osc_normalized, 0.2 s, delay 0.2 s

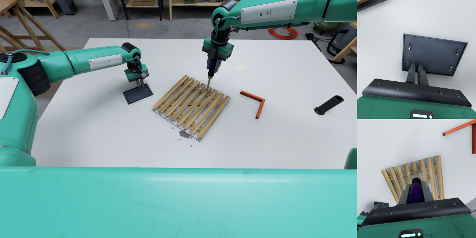R 658 -150 182, 0 -1 -100, -64 -77 0, 29. L 704 221 15, 0 0 -100, -45 89 0, 7. Base. Camera 124 1 611, 52 0 -86, 1 -100 0

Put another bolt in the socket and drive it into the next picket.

[0.000, 0.000, -0.005, 0.000, 0.000, 0.000, 1.00, 0.001, 0.000, 0.003, 0.000, 0.000, 0.000, 0.81, 0.000, 0.000, 0.000]
